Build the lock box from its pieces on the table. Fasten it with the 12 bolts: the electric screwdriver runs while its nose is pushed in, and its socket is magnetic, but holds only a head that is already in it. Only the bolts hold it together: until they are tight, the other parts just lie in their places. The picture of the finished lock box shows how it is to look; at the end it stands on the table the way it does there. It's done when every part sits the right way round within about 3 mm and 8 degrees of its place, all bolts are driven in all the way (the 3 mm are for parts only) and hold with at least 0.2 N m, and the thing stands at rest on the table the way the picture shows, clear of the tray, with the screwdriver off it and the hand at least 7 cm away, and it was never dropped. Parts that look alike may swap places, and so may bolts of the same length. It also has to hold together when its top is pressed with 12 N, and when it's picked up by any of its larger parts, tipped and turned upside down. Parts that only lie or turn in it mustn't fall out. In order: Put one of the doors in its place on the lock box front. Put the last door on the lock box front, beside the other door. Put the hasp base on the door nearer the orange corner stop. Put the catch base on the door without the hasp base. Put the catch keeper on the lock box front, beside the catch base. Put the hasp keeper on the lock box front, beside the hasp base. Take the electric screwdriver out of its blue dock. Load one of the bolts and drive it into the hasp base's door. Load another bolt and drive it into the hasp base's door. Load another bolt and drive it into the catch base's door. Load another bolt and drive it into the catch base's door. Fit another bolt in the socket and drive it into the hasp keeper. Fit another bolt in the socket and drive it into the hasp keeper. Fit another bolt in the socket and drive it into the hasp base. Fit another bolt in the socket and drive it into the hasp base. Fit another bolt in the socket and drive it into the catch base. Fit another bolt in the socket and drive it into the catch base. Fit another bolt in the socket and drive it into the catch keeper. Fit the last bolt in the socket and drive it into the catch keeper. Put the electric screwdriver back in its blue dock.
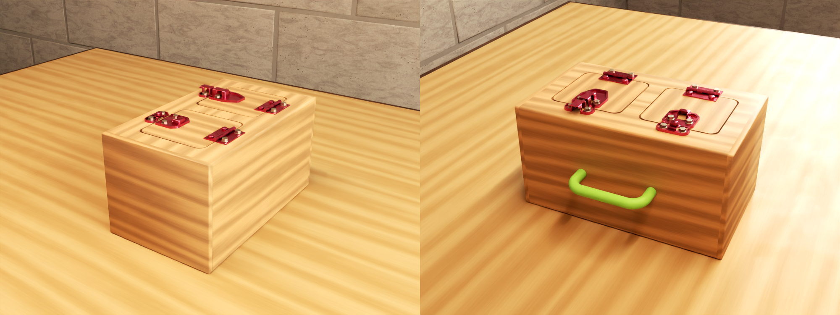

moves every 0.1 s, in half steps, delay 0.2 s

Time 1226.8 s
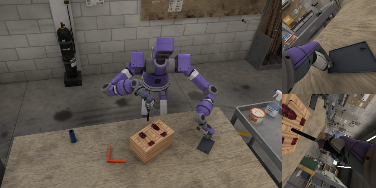C540 R520753503486532406599507487000t565596578i521530573m506527562r488524557e446771578 L645843521500600500402500520000t516458623i517447624m506456568r490460559e654782593

L498486490
L499482494t500502501r500500502
L499480498
L501486502
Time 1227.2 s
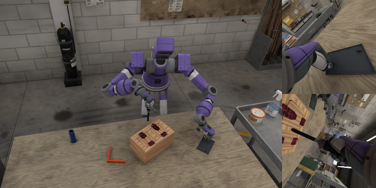C540 R520753503486532406599507487000t565596578i521530573m506527562r488524557e446771578 L644841519500600500402500520000t515462624i516444625m506456574r490460565e653781591

hold
hold
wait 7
L500498500500502500500
L501496502500504500500
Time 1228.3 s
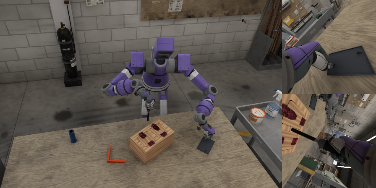C540 R520753503486532406599507487000t565596578i521530573m506527562r488524557e446771578 L644839519500600500402500520000t515462625i516444625m506456574r490460566e653781591

L502490504500510500500
L503484505500516500500
L502478508500524500500
L502474510500530500500
